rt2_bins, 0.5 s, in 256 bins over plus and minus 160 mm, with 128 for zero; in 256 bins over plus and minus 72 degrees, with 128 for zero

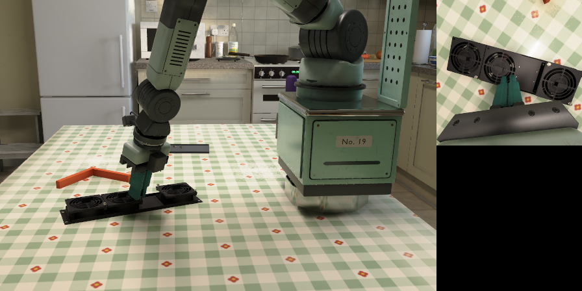R 445 47 44, 23 -22 -95, -70 -71 0, 6. Camera 362 1009 400, -10 -96 -25, -100 10 1

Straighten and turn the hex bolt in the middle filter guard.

0 125 131 131 109 109 130 255
